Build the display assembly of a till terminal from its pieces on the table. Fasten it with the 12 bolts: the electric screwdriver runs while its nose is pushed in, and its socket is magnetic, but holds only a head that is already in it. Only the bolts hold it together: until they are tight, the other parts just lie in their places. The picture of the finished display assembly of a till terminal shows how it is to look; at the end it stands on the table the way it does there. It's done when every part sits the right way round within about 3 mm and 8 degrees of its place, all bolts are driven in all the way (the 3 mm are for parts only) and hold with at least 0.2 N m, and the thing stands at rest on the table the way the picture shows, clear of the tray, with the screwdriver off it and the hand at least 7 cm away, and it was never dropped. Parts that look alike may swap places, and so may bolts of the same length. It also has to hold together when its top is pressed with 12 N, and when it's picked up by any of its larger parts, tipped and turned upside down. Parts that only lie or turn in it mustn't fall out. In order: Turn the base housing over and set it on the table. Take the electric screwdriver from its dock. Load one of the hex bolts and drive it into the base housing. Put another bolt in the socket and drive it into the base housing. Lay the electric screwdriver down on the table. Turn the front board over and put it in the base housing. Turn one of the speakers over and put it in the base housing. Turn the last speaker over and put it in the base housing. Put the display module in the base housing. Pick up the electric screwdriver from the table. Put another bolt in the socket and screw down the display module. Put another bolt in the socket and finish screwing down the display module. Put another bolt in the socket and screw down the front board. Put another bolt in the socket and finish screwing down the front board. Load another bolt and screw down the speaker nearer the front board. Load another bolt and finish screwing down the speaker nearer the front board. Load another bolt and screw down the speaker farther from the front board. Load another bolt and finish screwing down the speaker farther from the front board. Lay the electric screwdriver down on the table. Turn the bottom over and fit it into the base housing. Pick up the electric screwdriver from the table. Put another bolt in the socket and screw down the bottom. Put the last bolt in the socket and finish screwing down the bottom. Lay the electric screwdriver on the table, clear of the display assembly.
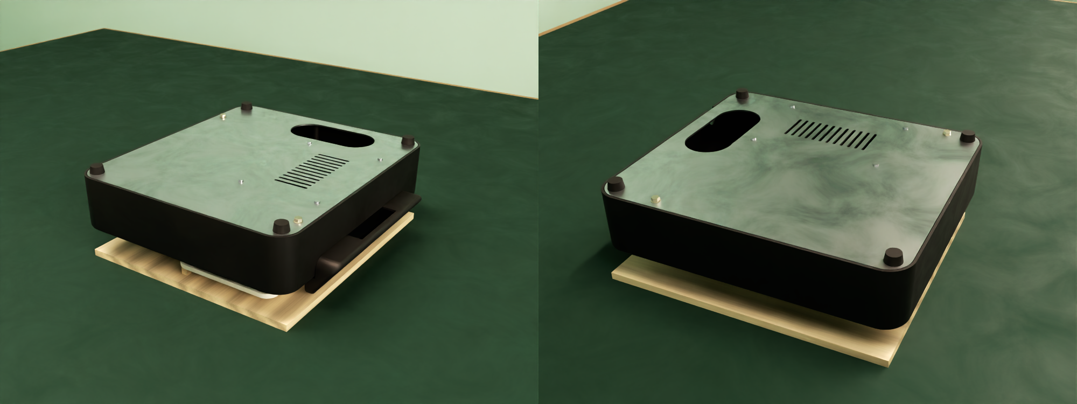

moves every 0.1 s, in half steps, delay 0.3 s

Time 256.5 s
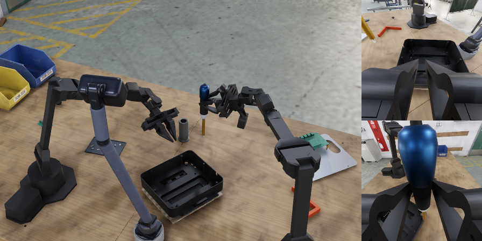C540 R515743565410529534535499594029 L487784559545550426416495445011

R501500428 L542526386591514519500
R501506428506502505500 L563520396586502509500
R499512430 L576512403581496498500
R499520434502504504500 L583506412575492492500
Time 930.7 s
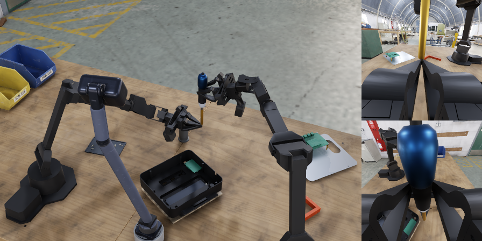C540 R513738577410529533534499594029 L515778577592502461462492408002

L503428490507502493500
L501430492510502497500
L499430494512502499500
L498430496512502501500
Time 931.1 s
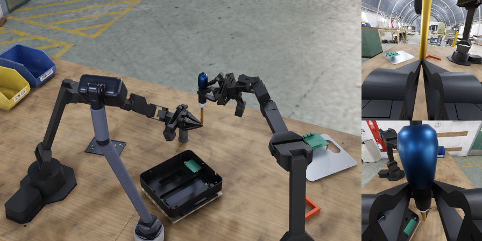C540 R513738577410529533535499594029 L515777577592503461462491408002

L498430496512502499500
hold
hold
hold
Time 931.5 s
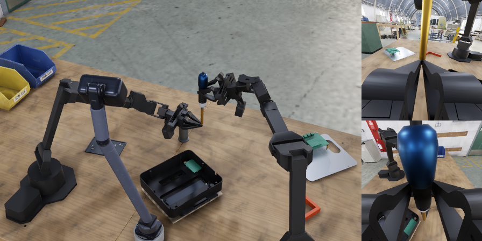C540 R513737577410529533535500594029 L515777577591511461462491408002

hold
hold
hold
hold
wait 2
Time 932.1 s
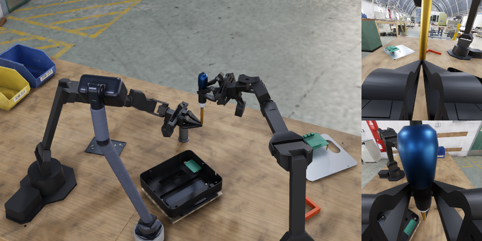C540 R513737577410529533535500594029 L515777577591514460461492408002

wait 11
R501468490 L500430498
R505474488 L498428500
R507482489 L496420498
R509496489 L495410493
R509502491 L497402494
R509502493 L502398496
R507494495 L504406498
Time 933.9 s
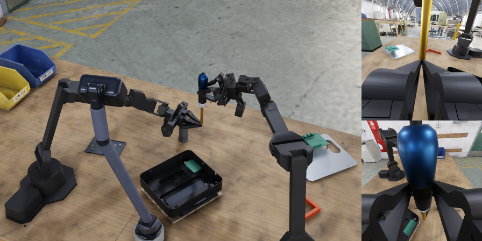C540 R513738576410528533534498594029 L515778577591515460461492408002

R500482498 L502418498
R496472500 L498430496
R494470499 L500432496
R492472499 L498436496
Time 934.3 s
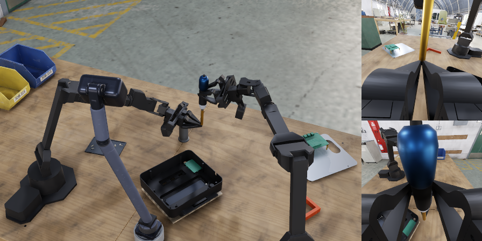C540 R514739576410526534534497594029 L515778577590516460461491408001

R492474497 L498444496
R494474497
R494474495 L497448494501500488500
hold
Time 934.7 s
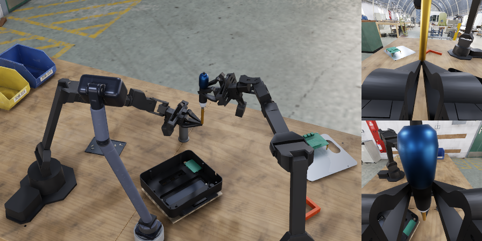C540 R514737576410528534535498594029 L515776577591514461461494408002

hold
hold
hold
hold
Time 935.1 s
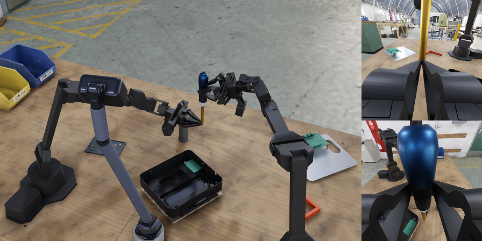C540 R514736576410528534535498594029 L515776578591513461462494408002

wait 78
L499452494
hold
hold
hold
L499452494503500490514
R498476496 L499454494503500490509
R498474496504500504500 L498456496
hold
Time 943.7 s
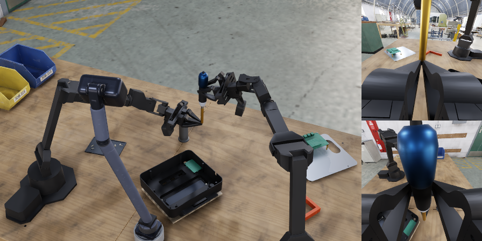C540 R513736576410528534535498594029 L515776577591513461462493408002

R499470490506500505500 L494458499503500492500
R499458474508500505500 L477464506
R500450458 L463470508504506496500
R501450448510500505500 L456468498512518501500
R504450444 L456474479517532510500
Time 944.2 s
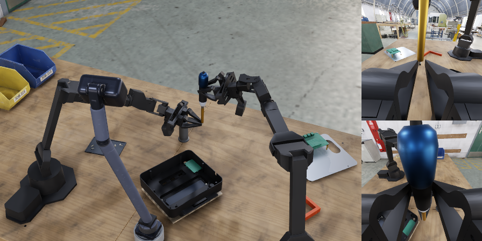C540 R514736577410528534535498594029 L515775577591512461462494408011

R502460446 L457498445524550523500
R501468448 L458514417531566531500
R499474448508502505500 L450526398542576542500
R498476443 L443540390551580553500
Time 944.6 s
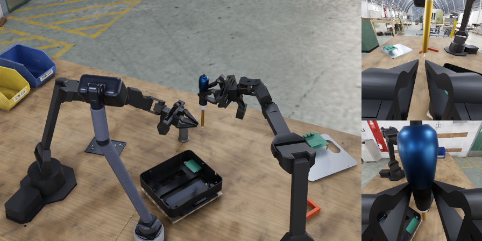C540 R514737572410528534535498594029 L509778577587518455455494411011

R498480439 L435544387564576559500
R496484437 L433538393576566558489
R499488436 L434524399589550551500
R499492436 L439512407594538542500
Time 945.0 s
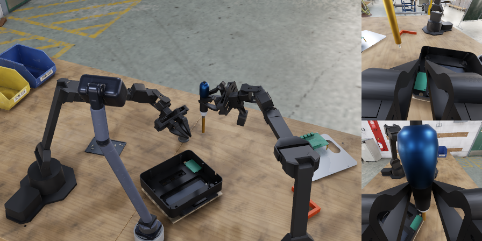C540 R514741567411529534535498594029 L501783563558546432426493433011

R499496432505502507500 L444502420593526530500
R499498428 L450496437587518519500
R501504428 L462496456571512509500
R501508430506500505500 L473504471556508506500
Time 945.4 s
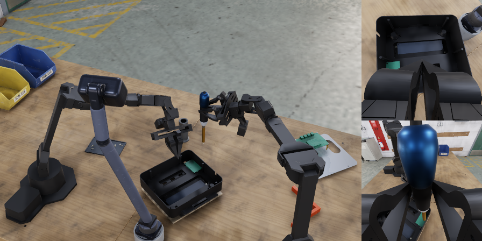C540 R514745558411529534535498594029 L490794546514585450412487455000

R501518436502502502500 L484524484536504504500
R500528444500504502500 L490542495522502504500
R498548462 L498556500
R496562478 L500562502
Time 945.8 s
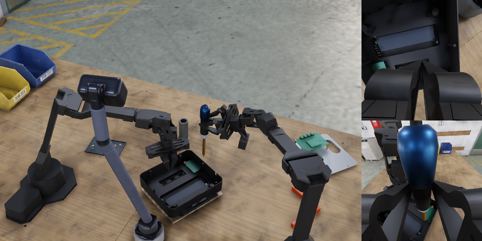C540 R514752548411529534535499594029 L483798535500599489409495459000

R499562492 L502558502
R498560500 L500552502
R502546502 L500542502
R504530502 L502528500
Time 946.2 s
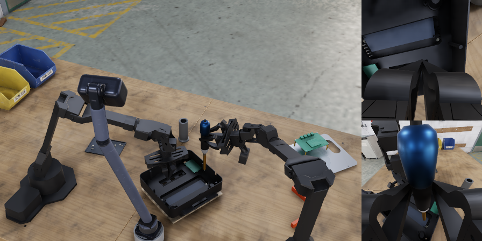C540 R514762541411530535536499593029 L481806535497600498409496459000

R506516503 L502514500
R506508505
hold
L502496500500500498500
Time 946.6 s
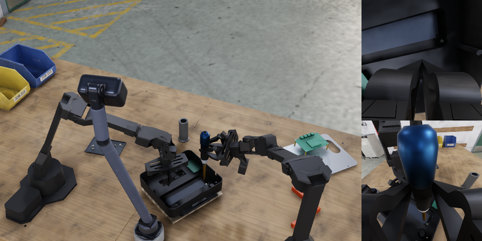C540 R514773541411530535536499593029 L481814535497600498409496459000

R502488502
hold
hold
hold
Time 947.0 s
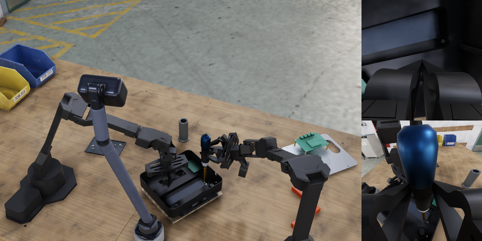C540 R514776541411530535537499593029 L481815535497600498409497459000

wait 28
L504494500
hold
hold
hold
hold
hold
hold
hold
hold
hold
hold
hold
hold
hold
L504494500
hold
hold
hold
hold
R502488504 L504490500
R504494500 L502482502
R504500498 L502478504
R506500501
R504498502
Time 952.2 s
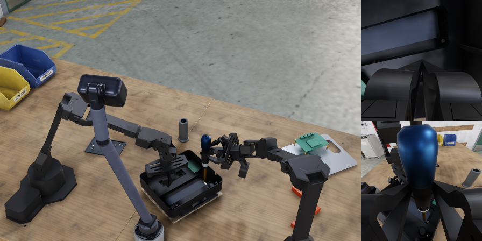C540 R515776541411530535537500593029 L481815535497600498409496459000

R504496502 L506478503
R504494502
R504494502
hold
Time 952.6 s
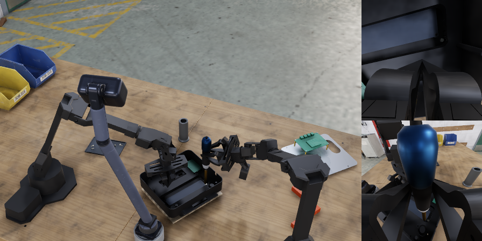C540 R515778540411530535536499593029 L480815535496600498409495459000

R502492504
R502490504
R504490504
R504490504
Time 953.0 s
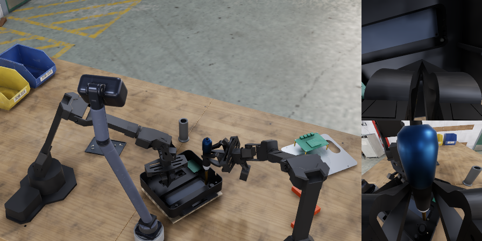C540 R516779540411530535537499593029 L480815535496600498409495459000

R502492504
R497490506
R491486505
R487484507
hold
R491482507
